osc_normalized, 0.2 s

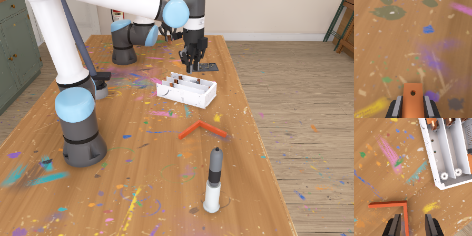R 443 -180 991, 1 2 -100, 68 73 2, 32. L 318 675 813, 12 -42 -90, -95 -30 1, 26. Camera 396 -1185 1437, -1 83 -56, 100 1 0

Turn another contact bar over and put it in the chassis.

[-0.057, 0.229, 0.009, 0.085, -0.054, -0.360, 0.25, 0.023, -0.115, 0.143, -0.103, 0.090, 0.121, 1.00]
